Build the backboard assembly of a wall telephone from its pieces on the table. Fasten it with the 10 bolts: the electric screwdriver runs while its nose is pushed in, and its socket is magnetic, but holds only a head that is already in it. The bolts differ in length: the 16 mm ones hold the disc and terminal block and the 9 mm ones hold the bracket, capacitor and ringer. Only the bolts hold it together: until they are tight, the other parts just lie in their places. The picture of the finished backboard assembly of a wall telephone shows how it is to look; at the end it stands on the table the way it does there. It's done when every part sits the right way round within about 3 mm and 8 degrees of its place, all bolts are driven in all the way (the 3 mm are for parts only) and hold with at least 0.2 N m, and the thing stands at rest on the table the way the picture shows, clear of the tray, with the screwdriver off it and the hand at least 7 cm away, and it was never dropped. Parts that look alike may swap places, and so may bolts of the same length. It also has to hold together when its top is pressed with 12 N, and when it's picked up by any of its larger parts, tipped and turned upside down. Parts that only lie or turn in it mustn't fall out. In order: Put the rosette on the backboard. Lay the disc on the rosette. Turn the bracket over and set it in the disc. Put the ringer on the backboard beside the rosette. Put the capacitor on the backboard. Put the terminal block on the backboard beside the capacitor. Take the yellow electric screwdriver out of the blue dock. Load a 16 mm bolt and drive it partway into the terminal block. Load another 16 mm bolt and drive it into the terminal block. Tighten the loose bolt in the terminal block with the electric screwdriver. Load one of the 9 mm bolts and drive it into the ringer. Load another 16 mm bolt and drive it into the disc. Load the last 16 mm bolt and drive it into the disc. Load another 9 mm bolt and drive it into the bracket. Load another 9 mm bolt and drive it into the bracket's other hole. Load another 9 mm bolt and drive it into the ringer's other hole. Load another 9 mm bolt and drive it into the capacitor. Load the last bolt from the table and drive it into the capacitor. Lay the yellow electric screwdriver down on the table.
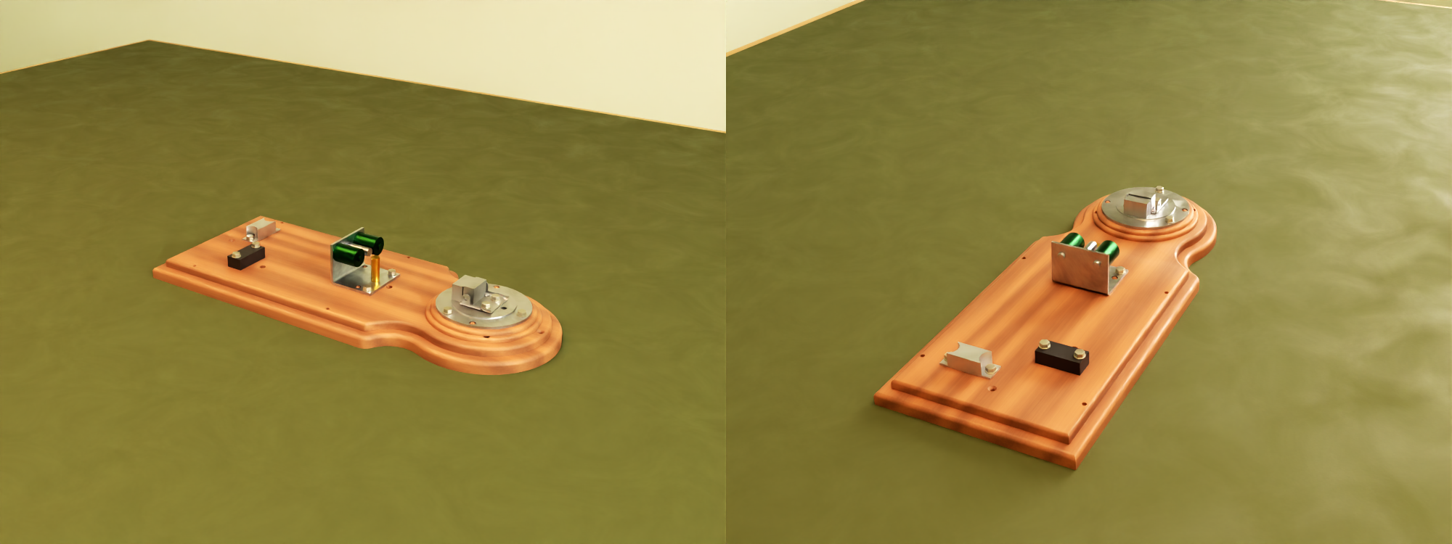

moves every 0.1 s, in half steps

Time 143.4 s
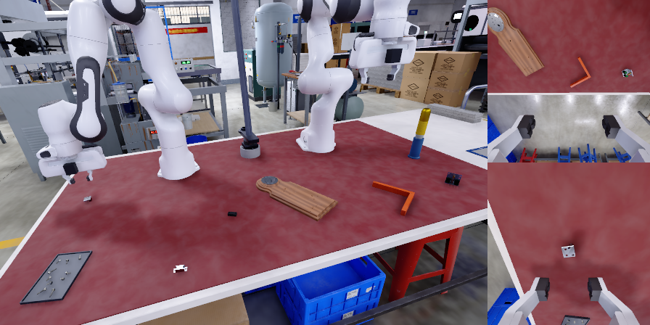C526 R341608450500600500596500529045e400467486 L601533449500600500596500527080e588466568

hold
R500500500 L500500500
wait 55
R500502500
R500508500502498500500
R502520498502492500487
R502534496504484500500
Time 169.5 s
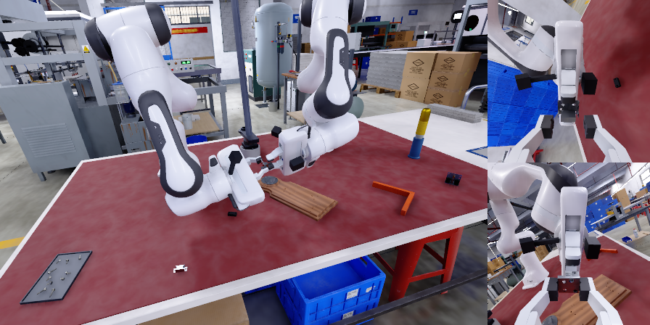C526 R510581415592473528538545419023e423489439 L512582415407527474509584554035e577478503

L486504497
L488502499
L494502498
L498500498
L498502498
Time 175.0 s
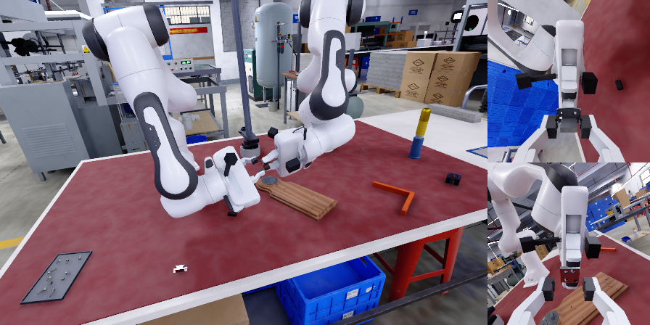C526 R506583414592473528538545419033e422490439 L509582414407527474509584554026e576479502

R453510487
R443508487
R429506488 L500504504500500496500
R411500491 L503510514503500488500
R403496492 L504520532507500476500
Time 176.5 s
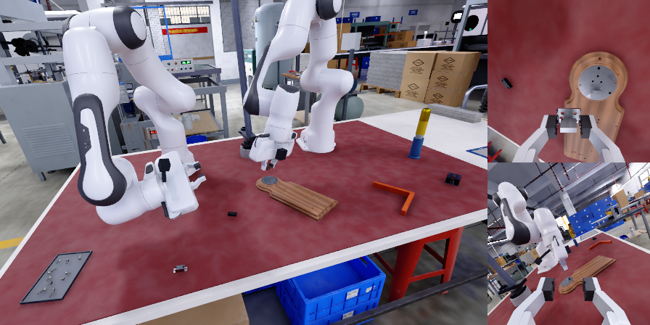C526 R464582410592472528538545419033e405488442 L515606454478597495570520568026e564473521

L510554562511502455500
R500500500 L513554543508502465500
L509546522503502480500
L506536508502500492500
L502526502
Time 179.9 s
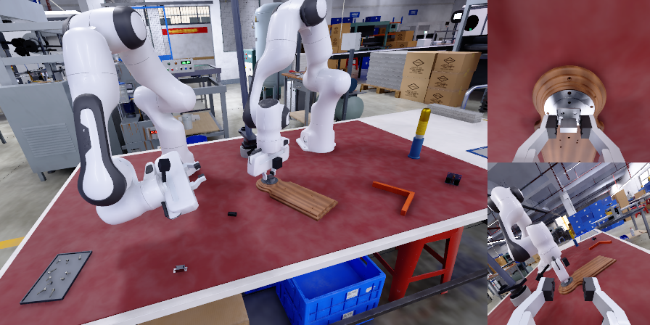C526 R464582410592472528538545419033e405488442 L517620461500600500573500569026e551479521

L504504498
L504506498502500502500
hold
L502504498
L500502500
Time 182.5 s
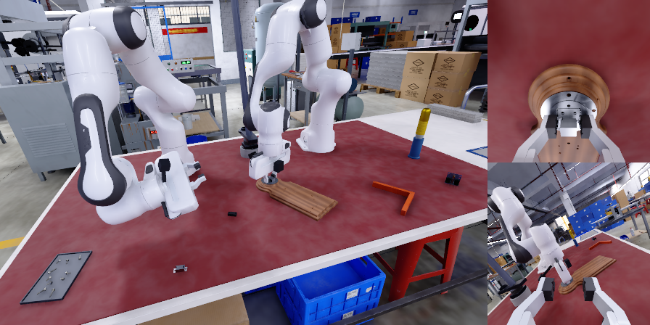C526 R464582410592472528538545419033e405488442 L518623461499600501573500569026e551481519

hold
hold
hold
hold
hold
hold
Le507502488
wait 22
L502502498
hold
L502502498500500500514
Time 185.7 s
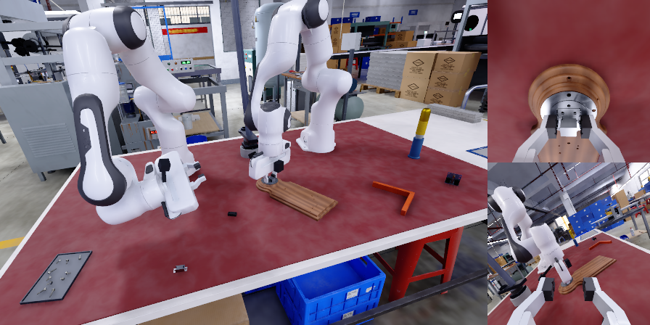C526 R464582410592472528538545419033e405488442 L518623460499600501573500569026e552480518

L500502500498500500510
hold
hold
L500498500
L500496500
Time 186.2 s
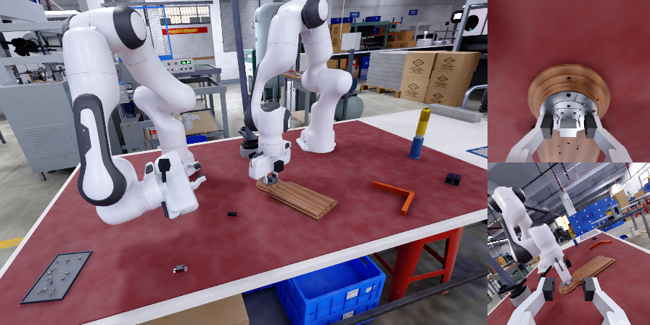C526 R464582410592472528538545419033e405488442 L519623460499600500573501569036e552481518

L500492500
L500484500
L500476500
L500468498
L502464500
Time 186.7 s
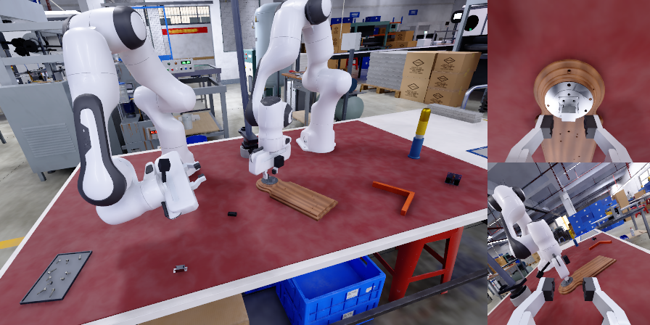C526 R464582410592472528538545419033e405488442 L518617460499600500573501569036e555478520

L502466500
L502474500
L500486500
hold
L500500500
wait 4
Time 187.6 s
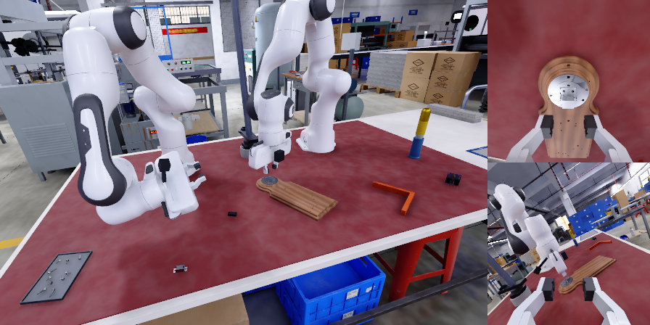C526 R464582410592472528538545419033e405488442 L519612460499600500573501569036e559475523

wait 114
L504500500
L516500497500504500500
L536500494500506500509
L561500488500510500500
L579500485500512500500
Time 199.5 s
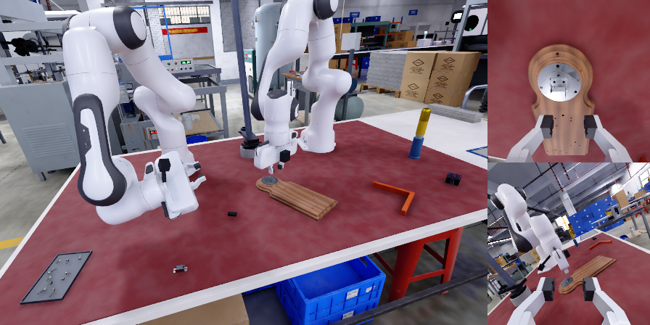C526 R464582410592472528538545419033e405488442 L526612459499600500576501565040e562474522

L591498483500514500500
L597498484500516500500
L603496484500516500500
L607496486502516498500
L609498484500516498500
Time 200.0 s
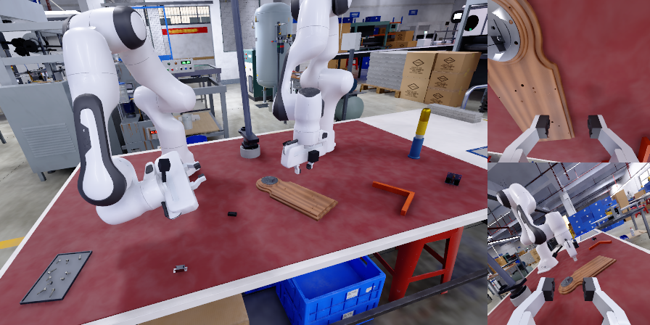C526 R464582410592472528538545419033e405488442 L549611455499600500584501554045e573471521

L607500482500516498500
L603500480500516500500
L603498480500516500500
L607498482500514498500
L607496486500514498500
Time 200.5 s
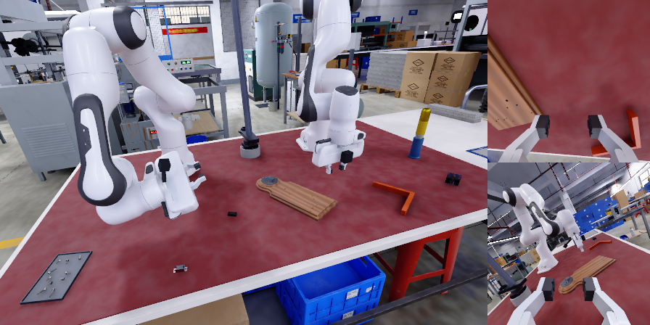C526 R464582410592472528538545419033e405488442 L580611450499600500592501539045e582470519

L608496490500516498500
L606496492500516498500
L602498494500514500500
L600500494500514500500
L600498494500516498500
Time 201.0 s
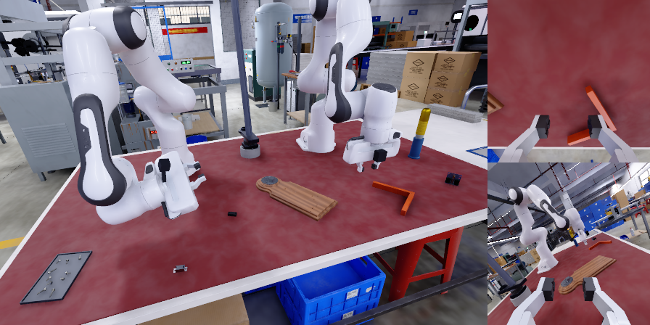C526 R464582410592472528538545419033e405488442 L608610448499600500597501524045e589470516

L602498494500516498500e515508483
L606496494498516498500
L606500498500516498500
L606500500500516498500
L608500502500516500500
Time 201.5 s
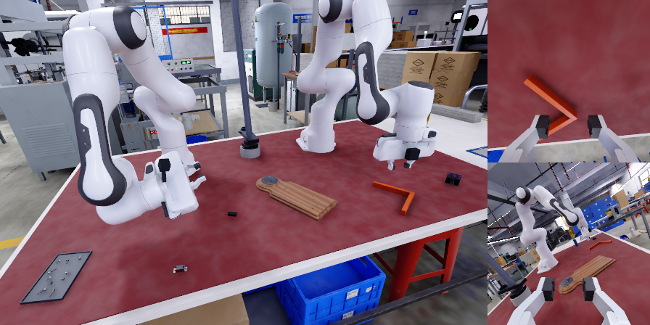C526 R464582410592473528538545419033e405488442 L636610447500600500600500508045e595473511

L610496502500516500500
L608494500500514498500
L606494500500514498500
L604496502500516498500
L602496502498516500500
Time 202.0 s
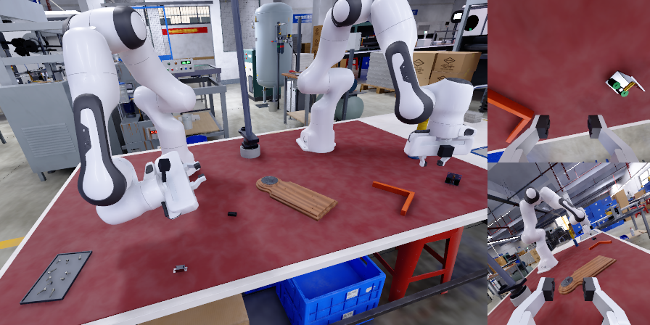C526 R464582410592473528538545419033e405488442 L665608448500600501600500493045e605477505

L596498502498514500500e533522476
L592498503500512498500
L576500502500512498500
L556500503
L530500502500504498500
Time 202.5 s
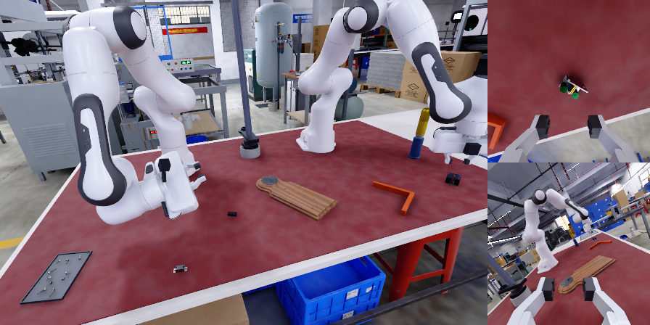C526 R464582410592473528538545419033e405488442 L685608448500600500598500482045e613483500

hold
hold
L500500500
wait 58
L500502500500502500500
L500504502502508500500
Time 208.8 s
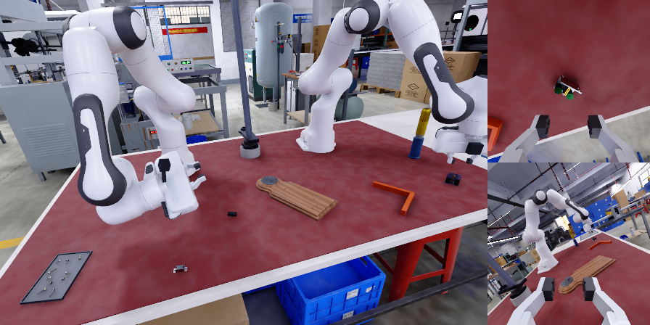C526 R464582410592472528538545419033e405488442 L688608448501600500598499481045e613483500

L502510502504518498505
L502520504508536494500
L502528506510548493500
L502534506514556491500
L502532506514556491500
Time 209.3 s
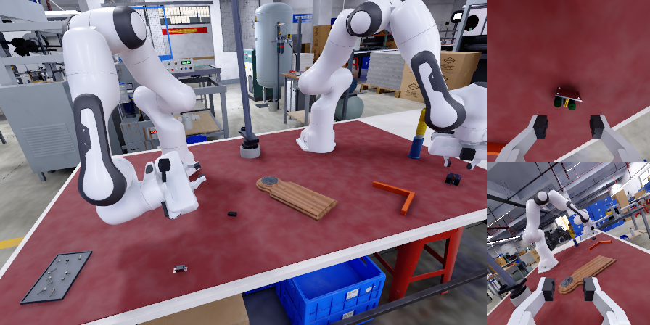C526 R464582410592472528538545419033e405488442 L688614450507600507585498448050e615486497

L500524504512542495500
L502514504506524498500
L500506500502510498500
hold
hold
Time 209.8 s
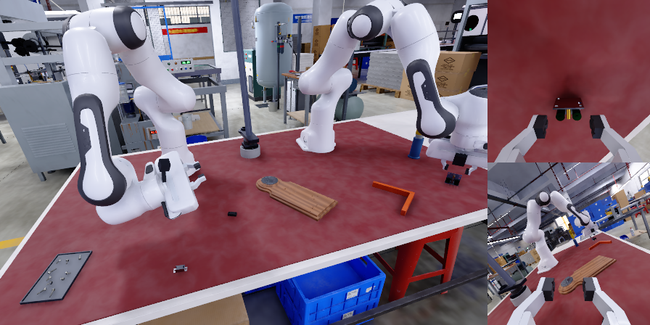C526 R464582410592472528538545419033e405488442 L688617450512599510572499431050e615488495

hold
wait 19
L500504502
L500510502
L502518502502500502500
L504524502
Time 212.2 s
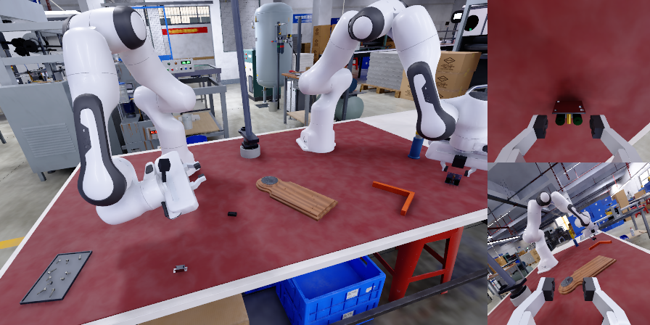C526 R464582410592472528538545419033e405488442 L688619450511599511572499431050e616489494

L504526504
L504522504
L502518502
L502514502
L500508500
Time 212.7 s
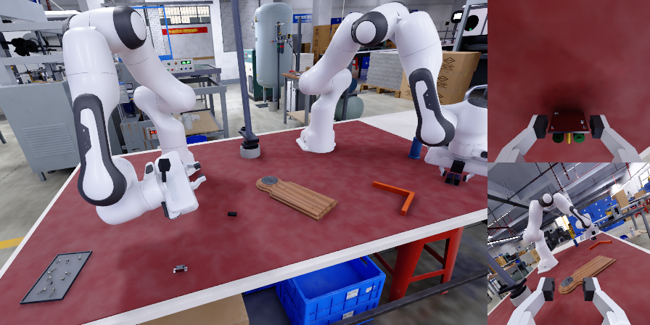C526 R464582410592472528538545419033e405488442 L689625451511599511572500431050e618492492

L500504500
hold
hold
L500500500500500500460
L500500500500500500460
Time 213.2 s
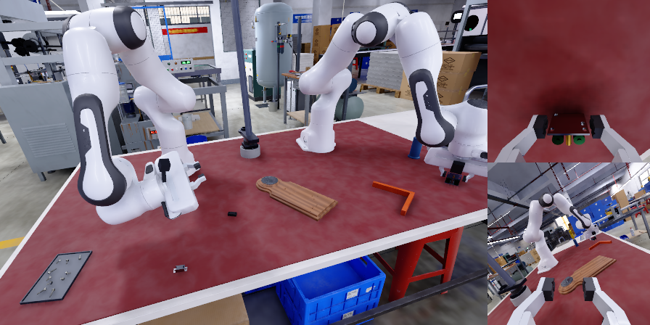C526 R464582410592472528538545419033e405488442 L689625451511599511572500431050e618492492

L500500500500500500460
L500500500500500500460
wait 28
L500496500
L500488500
L500476500
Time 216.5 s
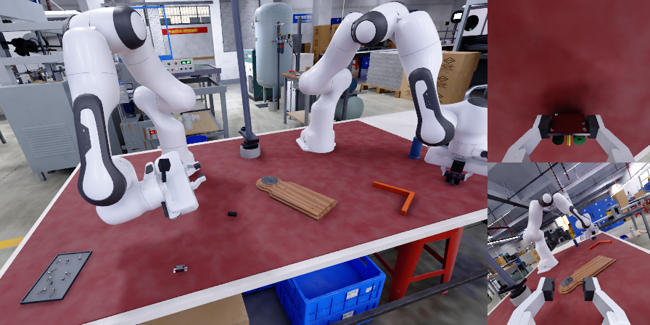C526 R464582410592472528538545419033e405488442 L689624451511599511572500431040e618492492

L498462498e483478513
L486452495498500502500
L465450490494500506500
L443456487491500511500
L419468485485500515500
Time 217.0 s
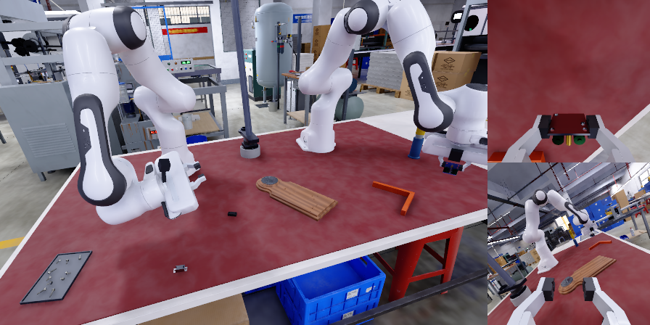C526 R464582410592472528538545419033e405488442 L680613449506600506572500431040e613483499

L403474484483500517500
L395478484483500519500
R506500502498500502500 L393476484481500521500
R518496503494500506500 L391476488481500521500
R536492506487498511517 L393476488481500519500
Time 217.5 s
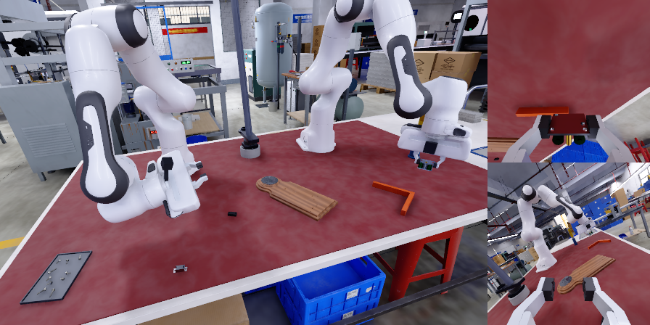C526 R466582410593475528537544418033e406487443 L655607445491599490572500431040e608474512

R561488509477494519500 L393478484481500519500
R583486511469492526500 L393478480481502521500
R597484510464490530500 L389476480481502521500
R603486512462488532500 L389476482481500519500
R605484512462486532500 L391476482481500519500
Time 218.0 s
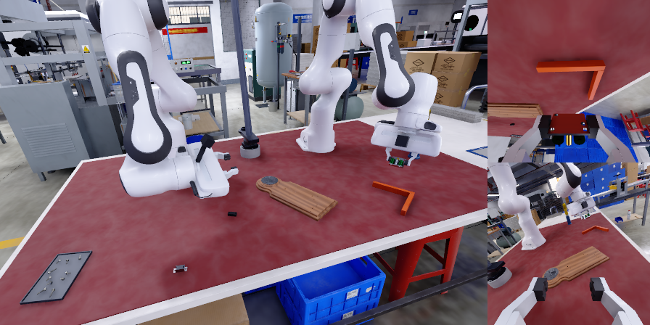C526 R487579413592505539536529411050e419476456 L627601441475593473572499431040e600469520

R603482512462484532500 L393476482483502519500
R603484514462482532500 L395476482483502519500
R603486514462482532500 L395476482481502519500
R599488512464480530500 L393474480481502521500
R597486508466480530500 L393472482481500521500
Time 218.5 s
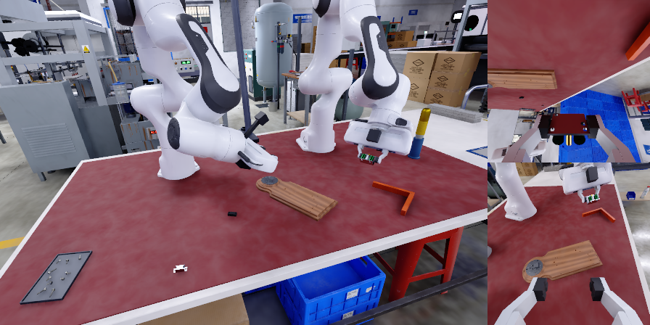C526 R516574416576546546548508412050e430470469 L595594436459580457572500431040e594467526

R601486508466478530500 L395476484481500519500
R605482510466474530500 L393476484481502519500
R603484512468472530500 L391476482481502519500
R595488513470474528500 L397478482481502519500
R583496511475478523500 L407480483483502517500
